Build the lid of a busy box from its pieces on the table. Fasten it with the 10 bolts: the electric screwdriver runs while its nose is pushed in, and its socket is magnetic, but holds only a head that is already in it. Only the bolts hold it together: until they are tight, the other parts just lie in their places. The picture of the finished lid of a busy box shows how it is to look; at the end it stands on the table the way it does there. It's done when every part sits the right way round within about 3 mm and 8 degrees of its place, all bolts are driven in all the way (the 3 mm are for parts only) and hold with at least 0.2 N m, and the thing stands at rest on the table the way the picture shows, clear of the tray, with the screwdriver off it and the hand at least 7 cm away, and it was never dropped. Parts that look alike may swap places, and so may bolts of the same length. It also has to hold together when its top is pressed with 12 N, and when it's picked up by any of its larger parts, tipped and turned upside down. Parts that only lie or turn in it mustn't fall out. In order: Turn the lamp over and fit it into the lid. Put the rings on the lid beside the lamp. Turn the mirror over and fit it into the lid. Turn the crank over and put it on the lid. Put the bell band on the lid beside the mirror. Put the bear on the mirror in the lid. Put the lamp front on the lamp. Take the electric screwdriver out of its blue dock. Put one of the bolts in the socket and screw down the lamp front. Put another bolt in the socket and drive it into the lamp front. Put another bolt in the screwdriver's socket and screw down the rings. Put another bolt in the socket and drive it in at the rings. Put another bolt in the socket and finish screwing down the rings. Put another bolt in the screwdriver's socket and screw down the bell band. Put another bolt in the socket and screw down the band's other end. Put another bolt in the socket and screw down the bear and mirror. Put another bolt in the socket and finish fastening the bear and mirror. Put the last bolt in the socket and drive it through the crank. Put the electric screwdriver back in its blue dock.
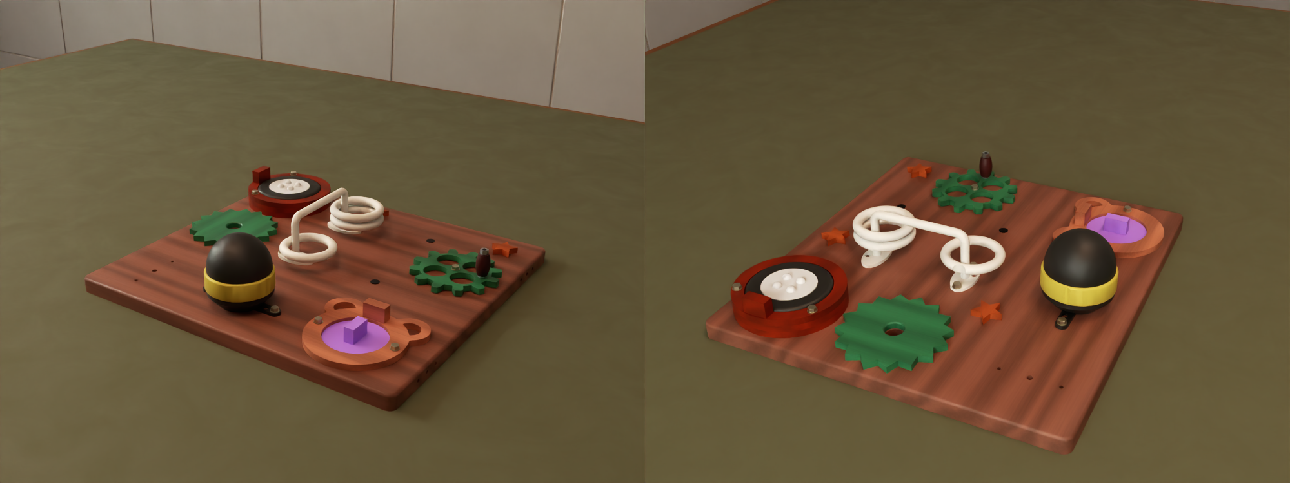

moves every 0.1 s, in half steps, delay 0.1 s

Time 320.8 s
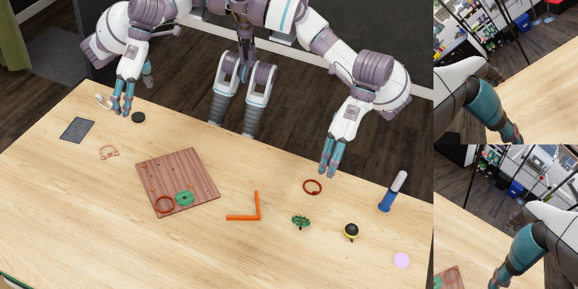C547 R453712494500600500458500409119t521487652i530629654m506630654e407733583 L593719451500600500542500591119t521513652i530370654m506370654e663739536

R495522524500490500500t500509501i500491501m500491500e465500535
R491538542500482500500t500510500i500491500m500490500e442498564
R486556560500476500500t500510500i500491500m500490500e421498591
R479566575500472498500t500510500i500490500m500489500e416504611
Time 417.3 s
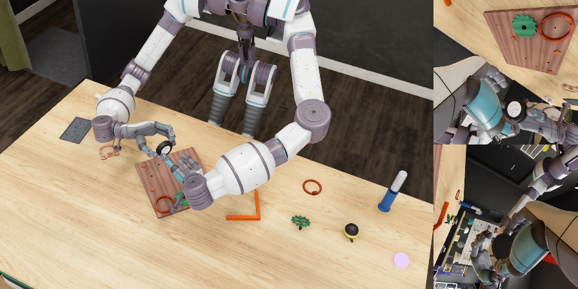C547 R467792518565500424574474562058t522519653i530598655m506596654e424811650 L478792505435499576445432452083t521494653i530390655m506390654e592742507

hold
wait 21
L498500504
L494500508
L488500514500502500500
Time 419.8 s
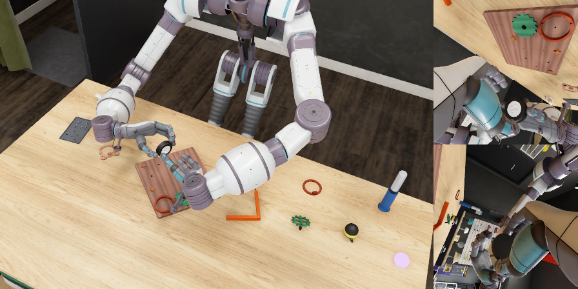C547 R467792518565500424574474562058t522519653i530598655m506596654e424811650 L478792505435499576445432452083t521494653i530390655m506390654e592742507

L483500517e490494498
L479498523498502500500
L477498525
L477498529498502500500
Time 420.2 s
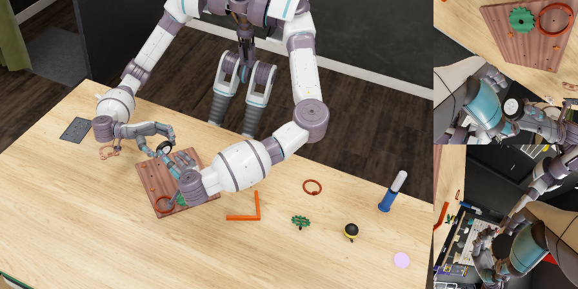C547 R467792518565500424574474562058t522519653i530598655m506596654e424811650 L474792510436499577444432453083t521494653i530390655m506390654e590741507

L477500527
L481500519
L490502512498500500500
L496500506
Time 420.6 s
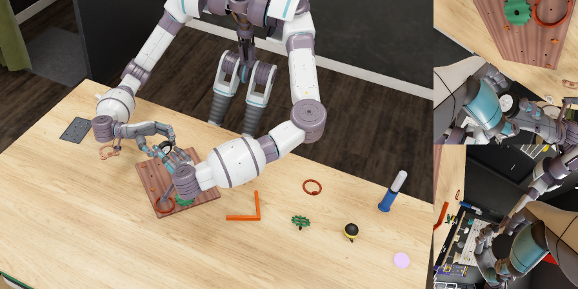C547 R467792518565500424574474562058t522519653i530598655m506596654e424811650 L470792514437500578444431454083t521494653i530390655m506390654e589742507

L498498504
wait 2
Lt500498500i500501500m500502500
Lt500495500i500504500m500505500
Li500504500m500505500
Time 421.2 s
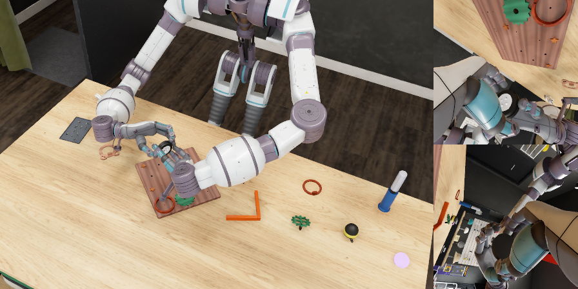C547 R467792518565500424574474562058t522519653i530598655m506596654e424811650 L470792514437500578444431455083t521494653i530390655m506390654e589742507

Lt500496500i500504500m500504500
Lt500499500i500501500m500501500
Lt500496500i500503500m500501500
Lt500492500i500505500m500503500
Lt500492500i500505500
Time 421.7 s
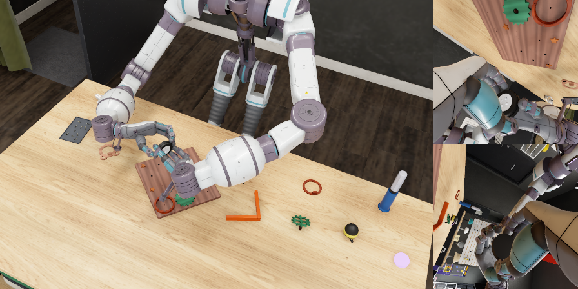C547 R467792518565500424574474562058t522519653i530598655m506596654e424811650 L470792514437500578444431454071t521487653i530396655m506396654e589742507

Lt500495500m500504500
Lt500495500i500504500m500504500
Lt500495499
Lt500493499i500506499m500504499
Lt500493499m500504499
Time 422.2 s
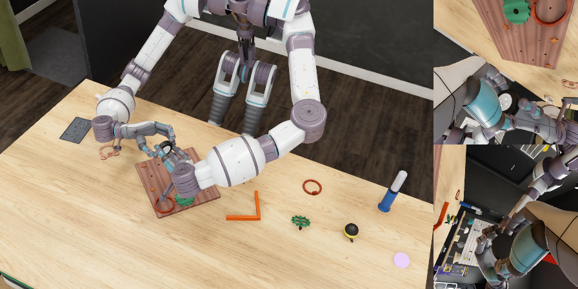C547 R467792518565500424574474562058t522519653i530598655m506596654e424811650 L470792514437500578444431454060t521481653i530401655m506401655e589742507

Lm500504500
Lt501492499i500505500
L500500500
hold
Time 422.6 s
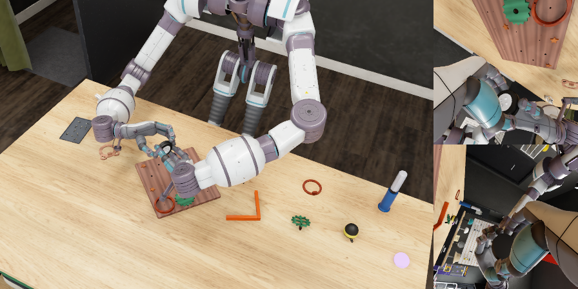C547 R467792518565500424574474562058t522519653i530598655m506596654e424811650 L470792514437500578444431455058t521481653i530402654m506402655e589742507

hold
Lm500503499
hold
R500500500498500500500
Rt500512499
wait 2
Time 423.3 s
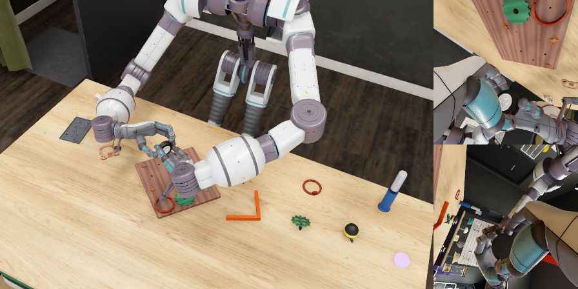C547 R467792518565499424574475563058t522519653i530598655m506596654e425811650 L470792514437500578444431455058t522481653i530402655m506402654e589742507

Rt500511499i500494500
Rt500505500i500497500m500498500
Rt500499500i500500499m500501500
Ri500501500
Rm500501500
Rt500499500i500501500m500501500
Rt500498500i500502500m500502500
Rt500494500i500506500m500506500
Rt500492500i500509500m500509500
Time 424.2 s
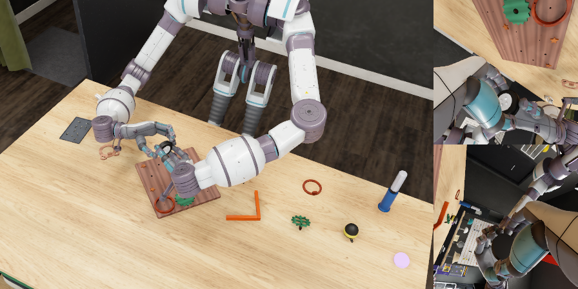C547 R467792518565499424574475563064t522516653i530601655m506599654e425811650 L470792514437500578444431455058t522481653i530402655m506402654e589742507

Rt500492500i500508500m500509500
Ri500503500
Lt500492500
hold
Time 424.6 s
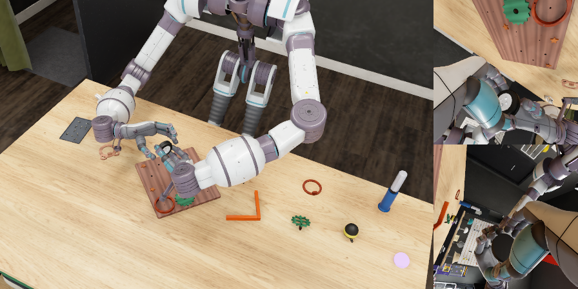C547 R467792518565499424574475563081t522508653i530609655m506609654e425811650 L470792514437500578444431454058t522481653i530402655m506402654e589742507

hold
hold
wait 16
Lt499492499
hold
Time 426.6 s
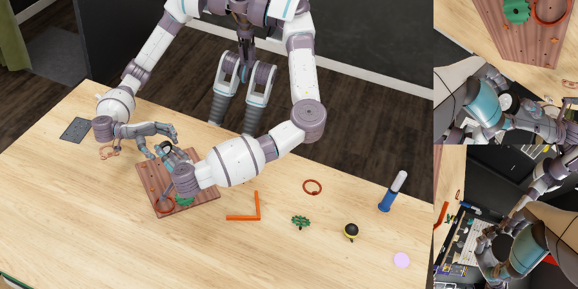C547 R467792518565499424574475563082t522507653i530609655m506609654e425811650 L470792514437500578444431454058t522481653i530402655m506402654e589742507

hold
hold
Lt501492499
hold
hold
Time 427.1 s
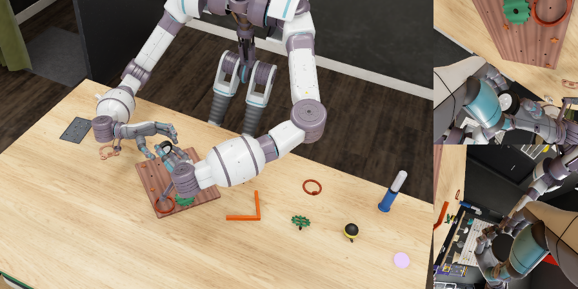C547 R467792518565499424574475563082t522507653i530609655m506609654e425811650 L470792514437500578444431454058t521481653i530402655m506402654e589742507

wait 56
Li499505499
hold
hold
hold
